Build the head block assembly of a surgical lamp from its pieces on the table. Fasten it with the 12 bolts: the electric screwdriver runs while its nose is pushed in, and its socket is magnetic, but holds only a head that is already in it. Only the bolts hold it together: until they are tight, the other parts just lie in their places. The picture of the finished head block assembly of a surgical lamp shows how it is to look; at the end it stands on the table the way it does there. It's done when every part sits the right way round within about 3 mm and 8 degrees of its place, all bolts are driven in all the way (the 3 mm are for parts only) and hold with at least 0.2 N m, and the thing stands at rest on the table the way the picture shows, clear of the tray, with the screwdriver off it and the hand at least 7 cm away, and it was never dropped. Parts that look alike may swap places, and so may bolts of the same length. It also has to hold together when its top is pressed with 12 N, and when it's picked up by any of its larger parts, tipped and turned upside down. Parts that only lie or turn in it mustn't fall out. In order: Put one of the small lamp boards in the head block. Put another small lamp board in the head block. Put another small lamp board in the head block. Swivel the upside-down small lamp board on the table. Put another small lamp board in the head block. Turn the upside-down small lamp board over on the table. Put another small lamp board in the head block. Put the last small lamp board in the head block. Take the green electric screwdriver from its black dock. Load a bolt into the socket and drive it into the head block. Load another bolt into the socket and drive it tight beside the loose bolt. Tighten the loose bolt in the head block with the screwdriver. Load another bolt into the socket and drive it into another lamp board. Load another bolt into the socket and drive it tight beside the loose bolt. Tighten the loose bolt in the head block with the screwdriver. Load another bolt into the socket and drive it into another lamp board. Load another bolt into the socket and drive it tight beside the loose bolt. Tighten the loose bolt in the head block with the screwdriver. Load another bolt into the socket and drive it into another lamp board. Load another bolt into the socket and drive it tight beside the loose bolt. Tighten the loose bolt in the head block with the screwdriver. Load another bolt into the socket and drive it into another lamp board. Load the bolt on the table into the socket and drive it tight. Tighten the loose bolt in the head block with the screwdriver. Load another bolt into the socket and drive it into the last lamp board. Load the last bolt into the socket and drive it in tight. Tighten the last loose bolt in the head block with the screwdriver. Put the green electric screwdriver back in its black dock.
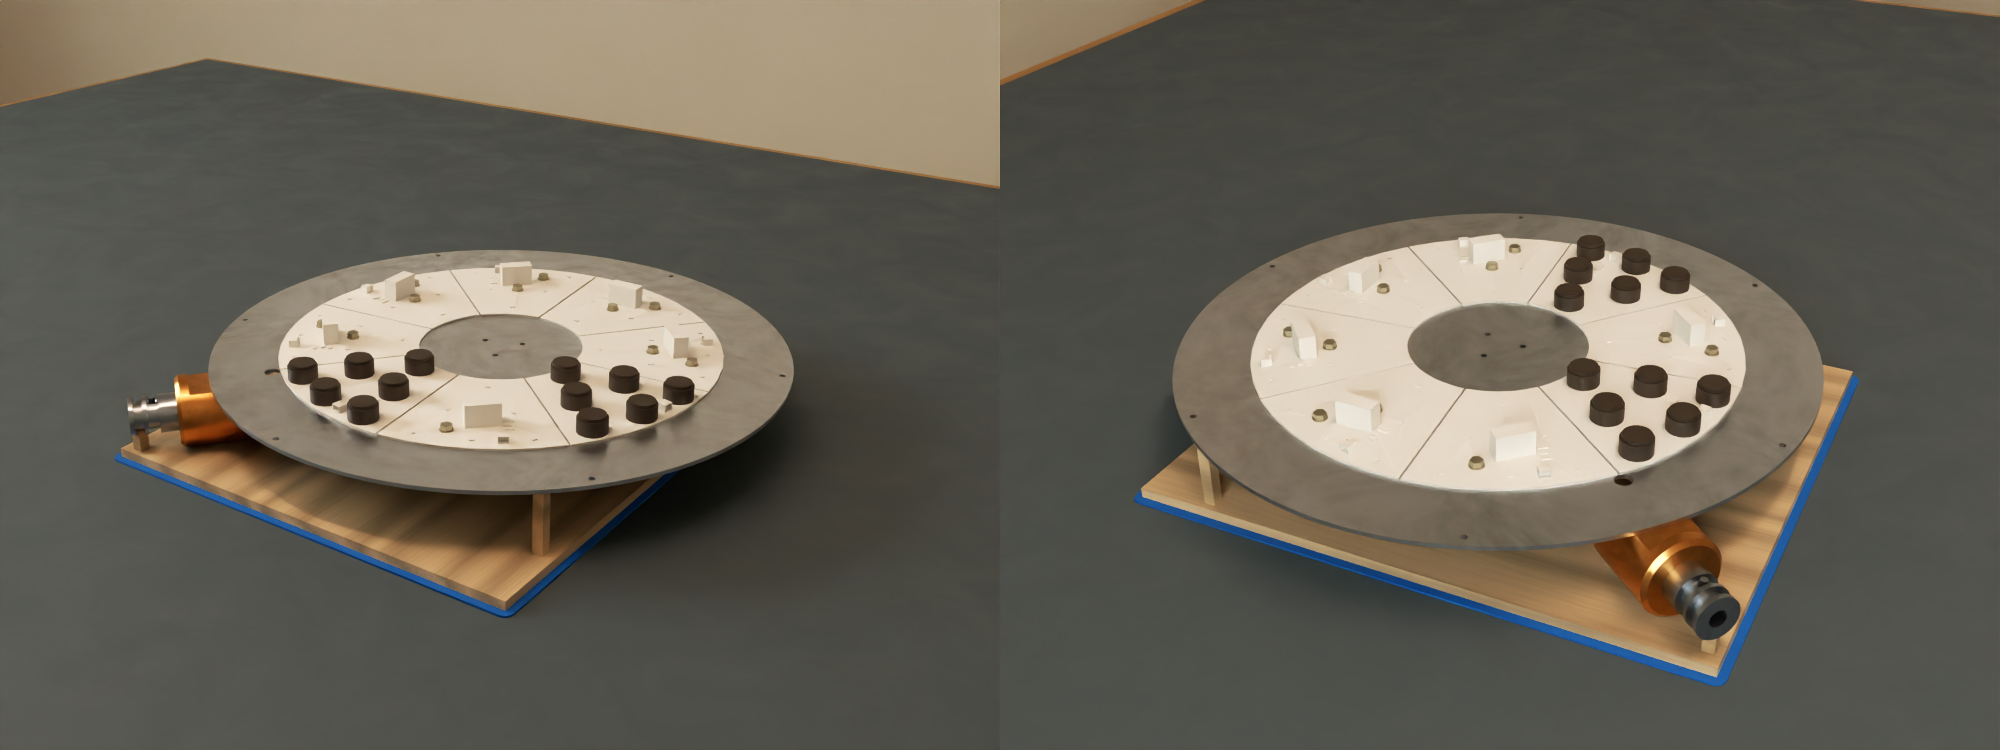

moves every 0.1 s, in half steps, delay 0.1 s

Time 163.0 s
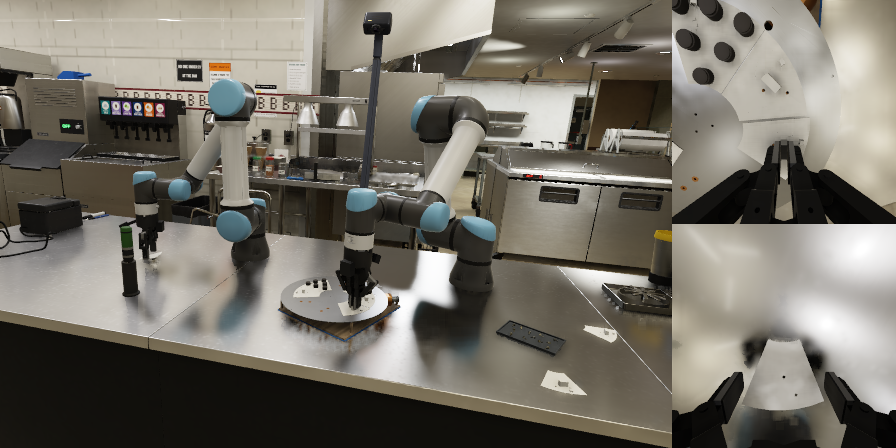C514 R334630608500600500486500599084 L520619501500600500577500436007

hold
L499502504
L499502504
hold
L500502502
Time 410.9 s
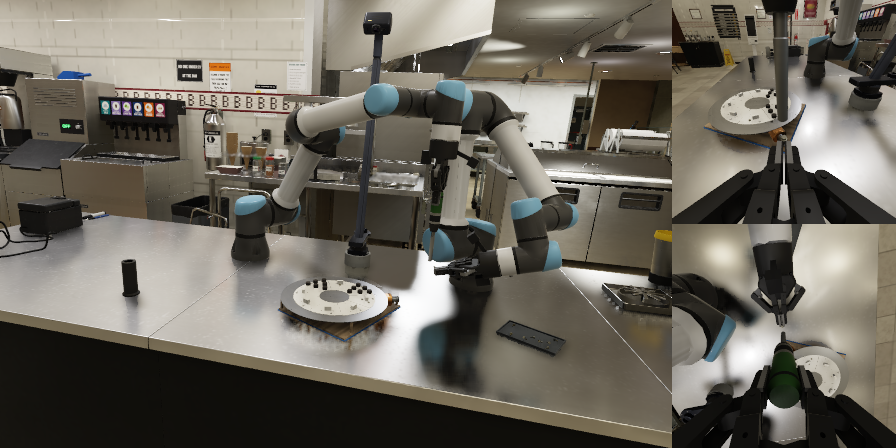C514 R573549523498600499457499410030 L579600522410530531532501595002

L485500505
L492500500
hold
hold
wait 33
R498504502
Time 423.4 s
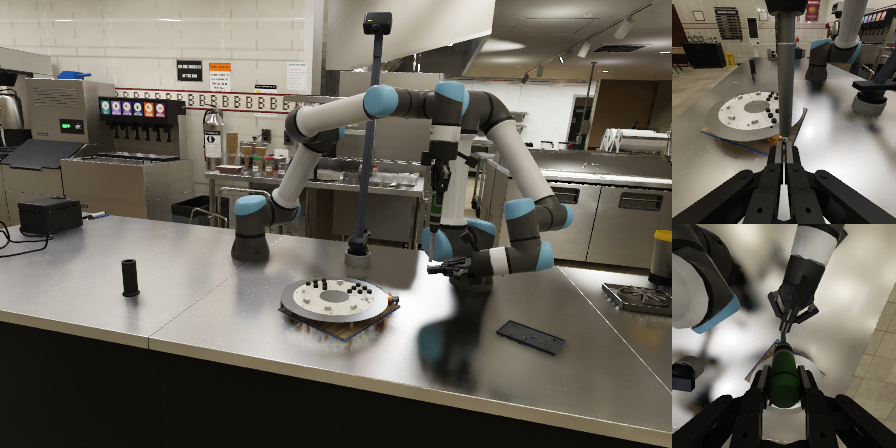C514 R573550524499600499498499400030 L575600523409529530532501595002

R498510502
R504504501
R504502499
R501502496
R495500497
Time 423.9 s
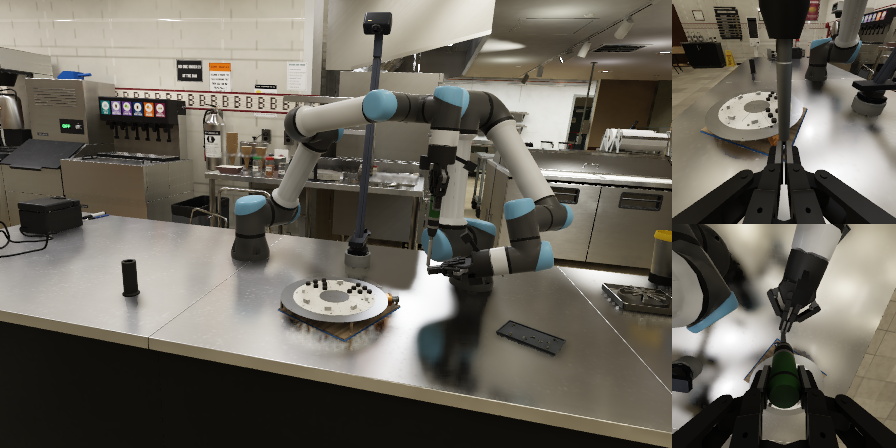C514 R573553524498600499498499400030 L575600523409530530532501595002

R494500501
R497500505
R503500507
R505500503
R505500497
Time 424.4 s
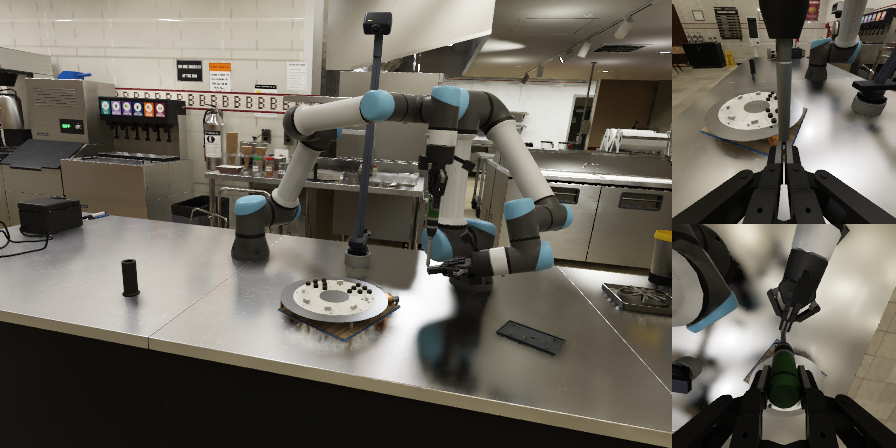C514 R572553524499600498498498400030 L575600523409529530532500595002

R501500494
R497500495
R496500499500504498500
R500502502498526500500
R502502500500554500500
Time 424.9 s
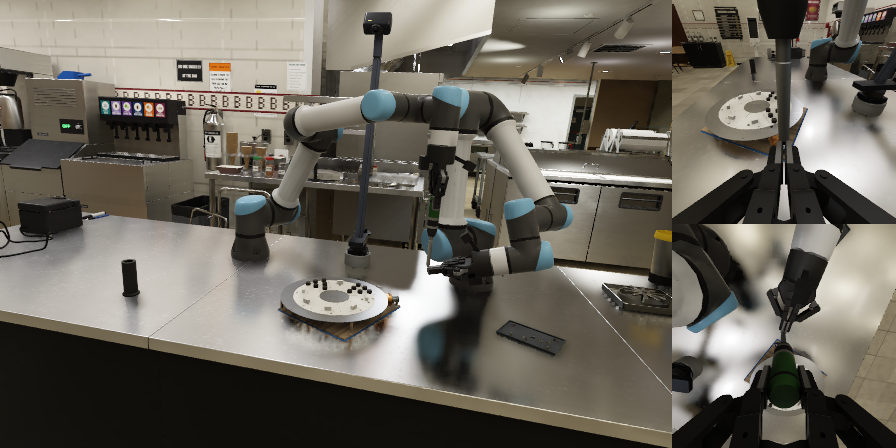C514 R572553524499600499497499400030 L575600523409529530532500595002

R502502500500578500500
R502502498500594500500
R504502501500602500500
R502504500500600500500
R500502500498588498500
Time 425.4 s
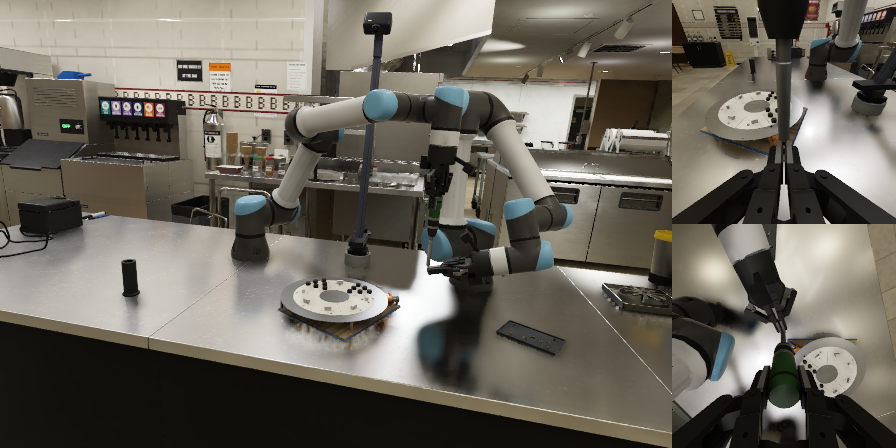C514 R573553524498600500430498429030 L575600523409530530532501595002

R500502500500568498500
R500502500500512498500
R502502500500456500500
R502502500500422500500
R500502498500412498500
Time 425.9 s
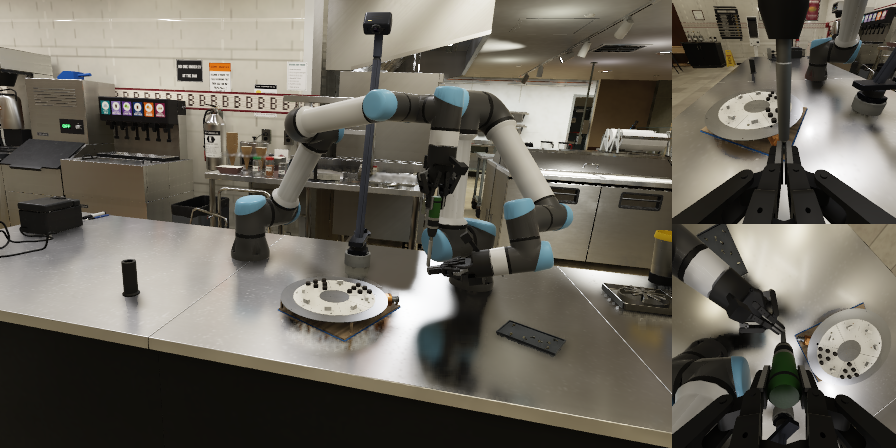C514 R573553524498600500415498447030 L575600523409530530532501595002

R500502500500418498500
R500502500500434500500
R500502500500460500500
R500502500500486498500
hold
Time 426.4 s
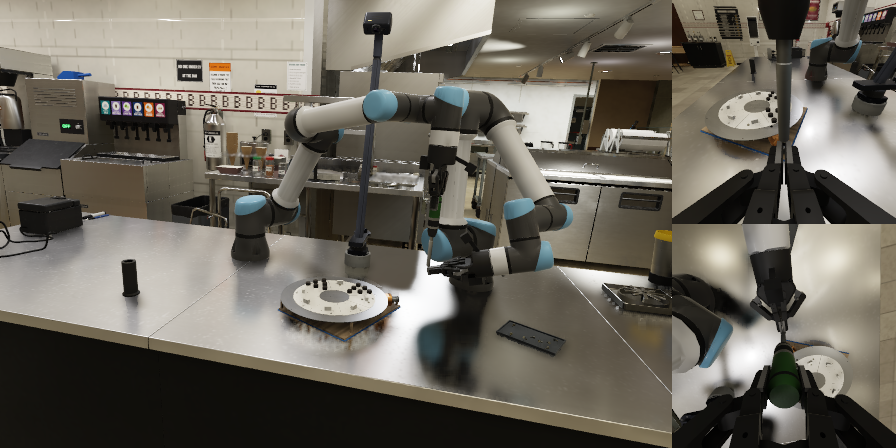C514 R573553524498600499456498410030 L575600523409530530532500595002

hold
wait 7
R500500498
R502490498
R502480498
R505478497
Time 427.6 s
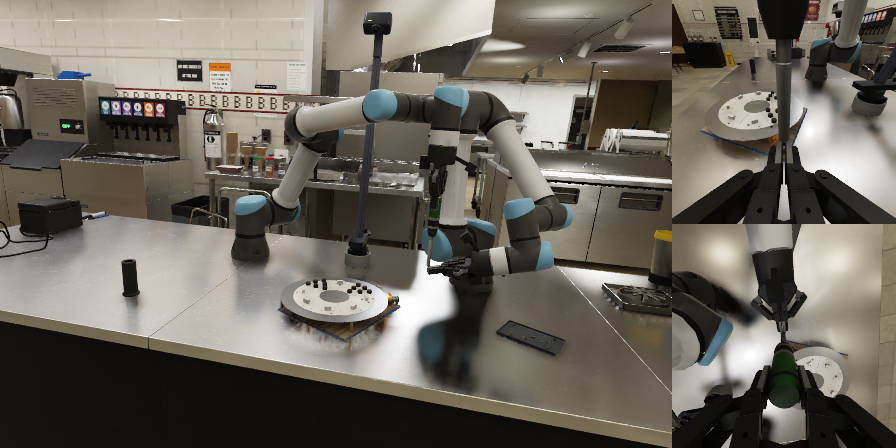C514 R573552524498600500457499410030 L575600523409529530532500595002

R505486497
R503494497
hold
R500498500
hold
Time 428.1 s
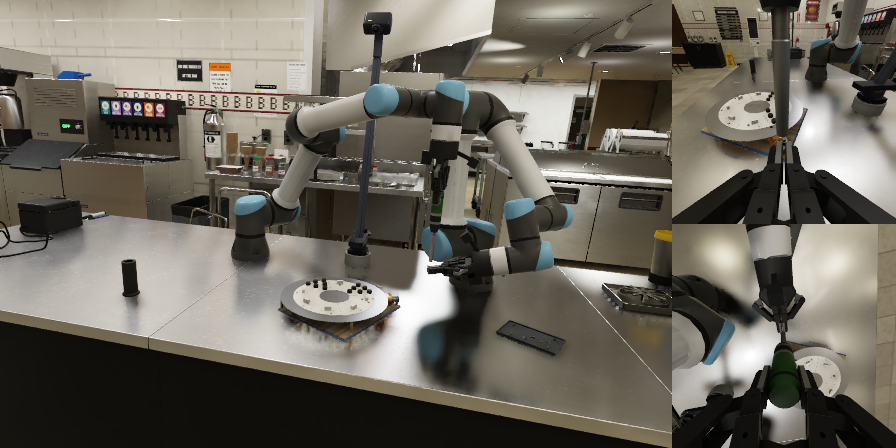C514 R574549523499600499457499410030 L575600523409529530532500595002

hold
hold
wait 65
R498500502
R495508503
R493514505
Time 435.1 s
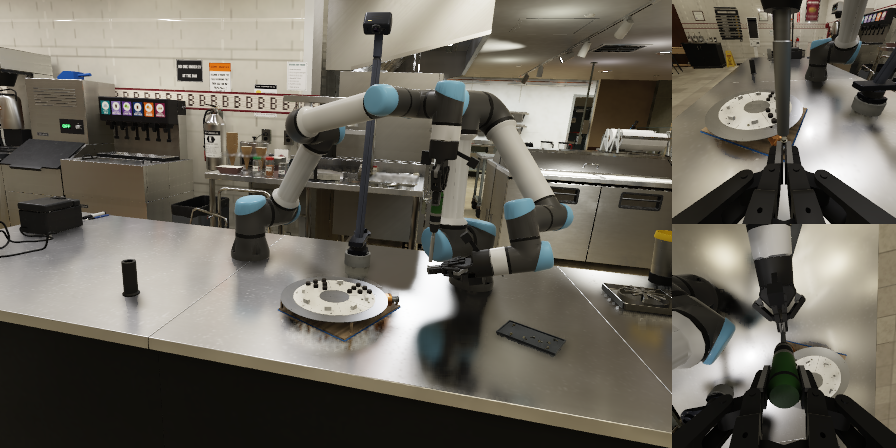C514 R573550523499600499457499410030 L575600523409529530532501595002

R495516503
R500510502
R504504499
hold
R500502502
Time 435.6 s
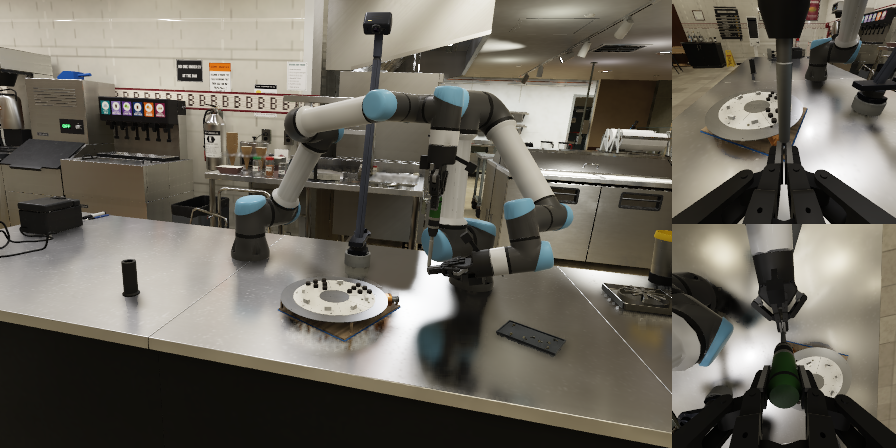C514 R573553524499600499457499410030 L575600523409529530532501595002

R497502505
R493502503
R495502497
R499502494
R505502497
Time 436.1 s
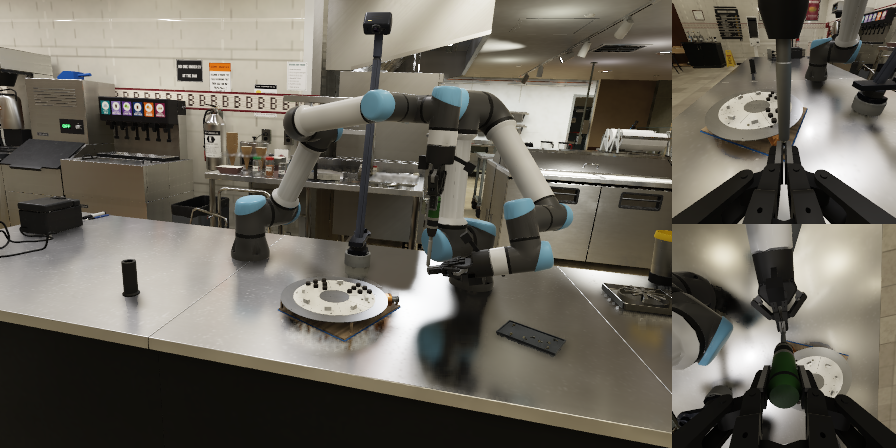C514 R572553524499600499457499410030 L575600523409530530532500595002

R506502501
R503500503
R500500502
R498502502500492500500
R500502500500466500500
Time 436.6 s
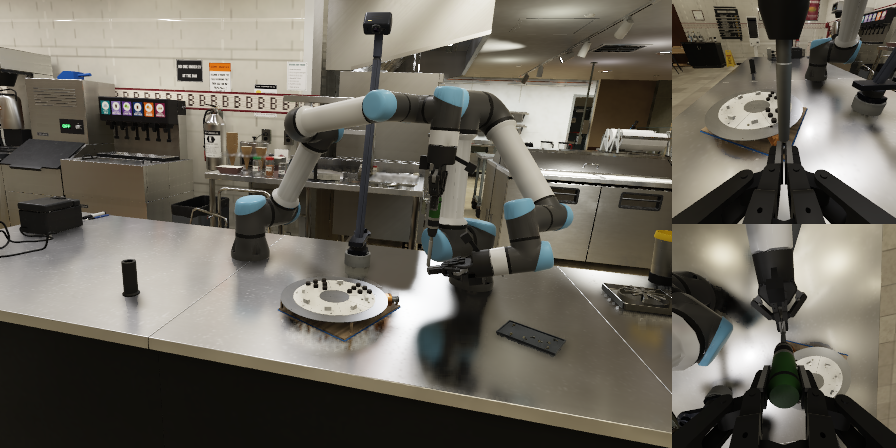C514 R573553524499600499458498409030 L575600523409529530532501595002

R502502498500440500500
R502502498500418500500
R500502498500404498500
R500502498500400498500
R500500498500402498500
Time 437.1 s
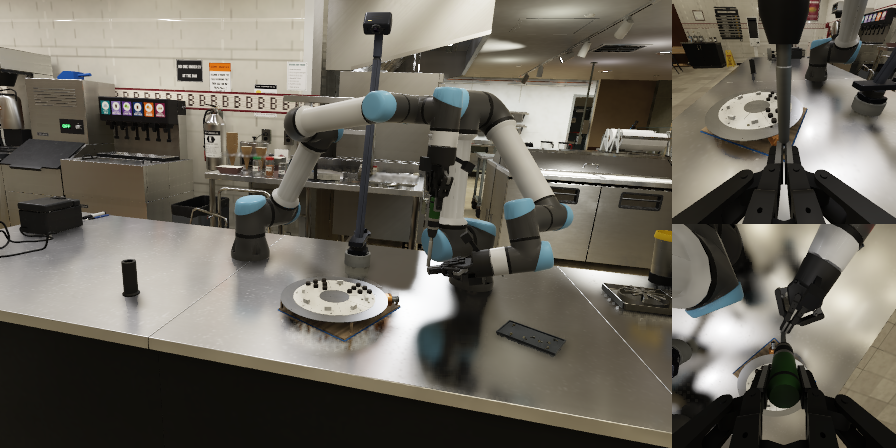C514 R573553524499600499534499406030 L575600523409530530532500595002

R502500500498412498500
R502500500498442498500
R502500500498500500500
R500500498500554498500
R500500498500580498500
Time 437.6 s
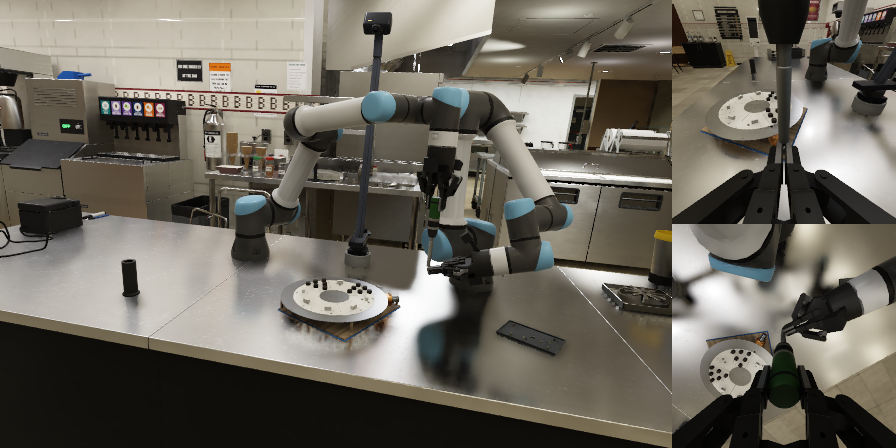C514 R573553524500600499555499417030 L575600523409529530532501595002

R500500498498586498500
R500500500498578500500
R500500500498562500500
R500500500498532500500
hold
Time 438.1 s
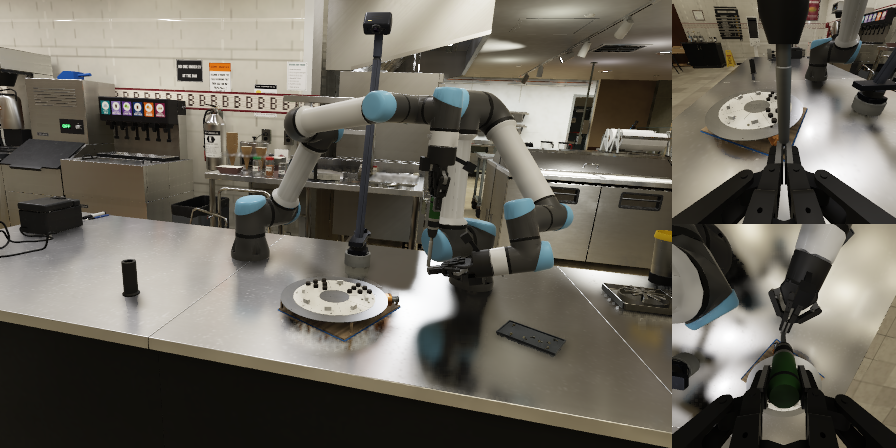C514 R573553524499600499499499400030 L575600523409529530532500595002

hold
hold
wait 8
R500500500498520500500
R500500500498546500500
R502500500500572500500
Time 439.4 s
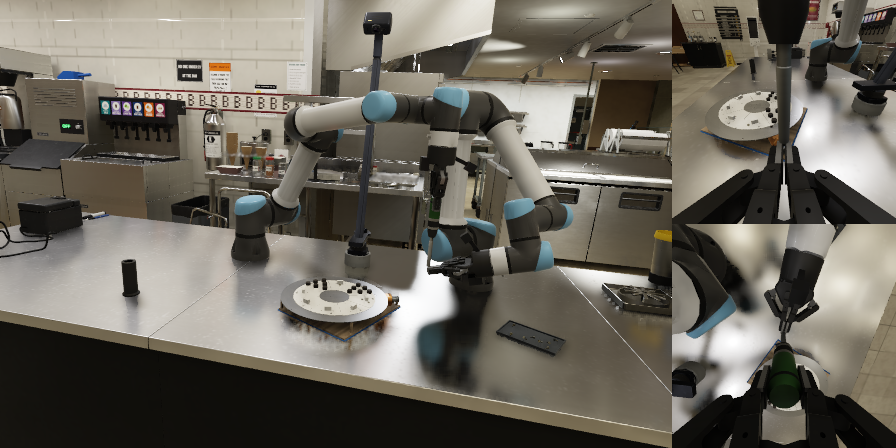C514 R573553524499600499481499402030 L575600523409529530532500595002

R502500498500590500500
R504500501498598500500
R502500500498602500500
R502500500500592498500
R500502498500580498500
